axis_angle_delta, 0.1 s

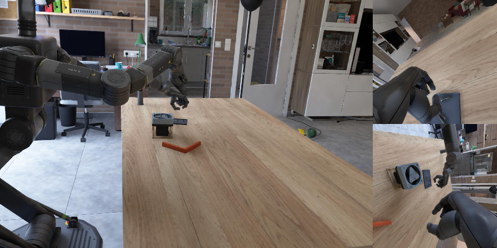R 640 29 250, 59 4 -81, -20 98 -10, 11, tips 15 29 125, 15 66 125, 6 43 74, -10 40 66, -22 39 60. L 690 354 79, 24 -2 -97, -95 -22 -23, 4, tips 17 -33 107, 18 -61 108, 7 -43 74, -10 -40 66, -21 -39 60. Base. Camera 385 -1295 536, 19 93 -31, 98 -18 5

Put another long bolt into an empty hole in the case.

right position: 0.0 0.0 0.0; gripper: 1.1; thumb: 0.0 0.0 0.0; index: 0.0 0.0 0.0; middle: 0.0 0.0 0.0; ring: 0.0 0.0 0.0; little: 0.1 0.0 0.0
left position: 0.6 1.4 -1.7; rotation: -0.44 0.57 0.69 8.7; thumb: 0.0 0.0 0.0; index: 0.0 0.0 0.0; middle: 0.0 0.0 0.0; ring: 0.0 0.0 0.0; little: 0.0 0.0 0.0
base: 0.0 0.0 0.0
